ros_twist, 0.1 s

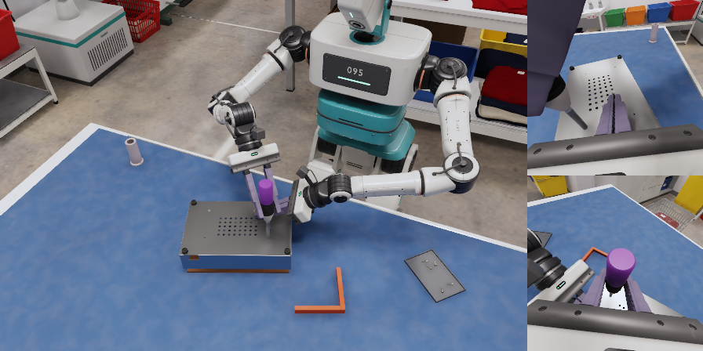R 600 -46 219, 46 54 -71, 76 -65 0, 36. L 541 -112 113, 27 -80 -53, -95 -32 0, 2. Base. Camera 1268 360 1111, -61 -38 -70, -49 87 -5

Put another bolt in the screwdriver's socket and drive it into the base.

right_twist: {linear: {x: 0.000, y: 0.000, z: 0.000}, angular: {x: 0.00, y: 0.00, z: 0.00}}
right_gripper: {position: 0.000}
left_twist: {linear: {x: 0.001, y: 0.005, z: -0.013}, angular: {x: 0.00, y: 0.00, z: 0.00}}
left_gripper: {position: 0.000}
cmd_vel: {linear: {x: 0.000, y: 0.000}, angular: {z: 0.00}}
